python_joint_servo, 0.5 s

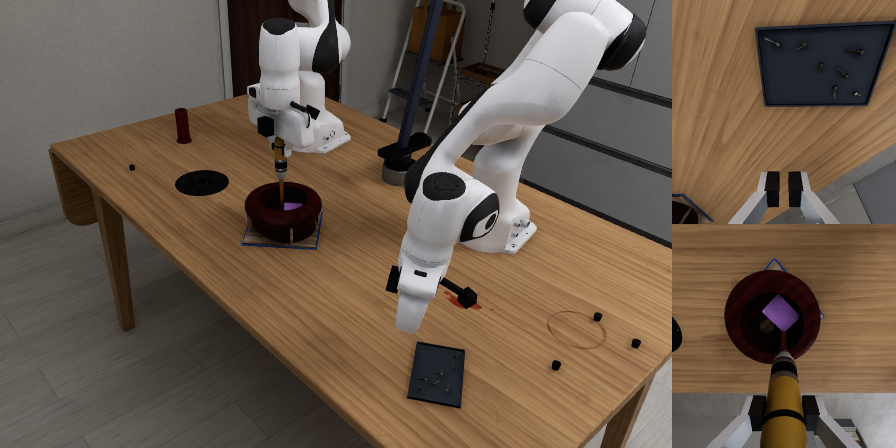R joints 44 7 0 125 0 49 45, 451 26 240, 1 0 -100, 0 100 0, 29. L joints -82 28 58 136 -31 34 -56, 525 521 111, 2 -12 -99, 83 56 -5, 7. Camera 1236 1090 859, -57 -63 -53, -75 66 3
right.servo_j([0.776, 0.114, 0.003, 2.179, -0.001, 0.847, 0.778])
right.gripper.move(0.029)
left.servo_j([-1.439, 0.496, 1.017, 2.382, -0.542, 0.599, -0.979])
left.gripper.move(0.007)

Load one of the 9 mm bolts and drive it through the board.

right.servo_j([0.777, 0.115, 0.003, 2.173, -0.003, 0.858, 0.779])
right.gripper.move(0.000)
left.servo_j([-1.291, 0.603, 0.817, 2.276, -0.748, 0.567, -1.031])
left.gripper.move(0.009)
